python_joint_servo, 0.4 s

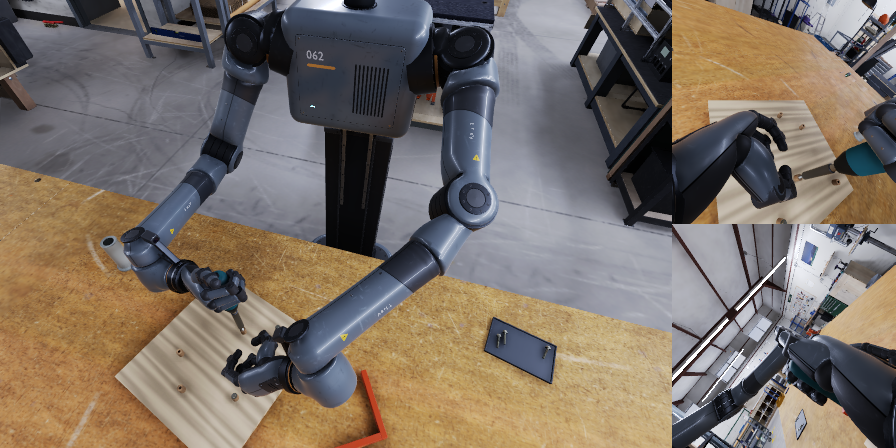R joints 12 21 -1 88 123 -78 10, 506 -87 1029, -51 83 22, 86 50 11, 0, tips 69 94 79, 24 45 85, 6 40 80, -12 35 73. L joints 60 22 -63 53 116 -54 15, 590 -82 881, -64 -59 -49, -77 52 38, 10, tips 17 -28 108, 26 -65 109, 6 -44 75, -13 -40 67. Torso joints 706. Base. Camera 780 136 1542, -63 -15 -76, -25 97 2
right.servo_j([0.214, 0.361, -0.017, 1.536, 2.149, -1.363, 0.171])
right.gripper.move(0.000)
right.move_thumb(0.069, 0.094, 0.079)
right.move_index(0.024, 0.045, 0.085)
right.move_middle(0.006, 0.040, 0.080)
right.move_ring(-0.012, 0.035, 0.073)
left.servo_j([1.054, 0.379, -1.107, 0.933, 2.032, -0.941, 0.265])
left.gripper.move(0.010)
left.move_thumb(0.017, -0.028, 0.108)
left.move_index(0.026, -0.065, 0.109)
left.move_middle(0.006, -0.044, 0.075)
left.move_ring(-0.013, -0.040, 0.067)
torso.move(0.706)
base.move(0.000, 0.000, 0.000)

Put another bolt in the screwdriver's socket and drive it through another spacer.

right.servo_j([0.217, 0.358, -0.020, 1.520, 2.143, -1.369, 0.155])
right.move_thumb(0.066, 0.095, 0.079)
right.move_index(0.024, 0.044, 0.079)
right.move_middle(0.006, 0.041, 0.074)
right.move_ring(-0.013, 0.037, 0.068)
left.servo_j([1.054, 0.380, -1.108, 0.936, 2.032, -0.940, 0.266])
left.move_index(0.025, -0.065, 0.109)
left.move_middle(0.006, -0.044, 0.074)
